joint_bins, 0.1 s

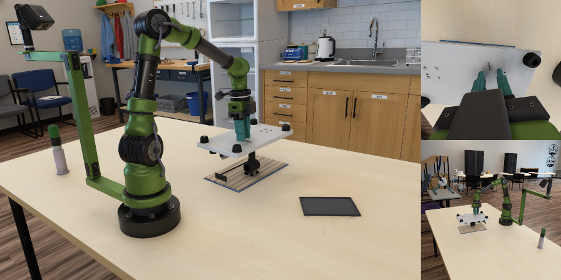R joints -14 12 -25 111 -16 67 50, 363 -66 917, 1 -5 -100, -98 -17 0, 28. Camera -481 -666 1258, 71 63 -32, 65 -76 -6

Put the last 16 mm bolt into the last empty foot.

128 128 128 128 128 127 127 68
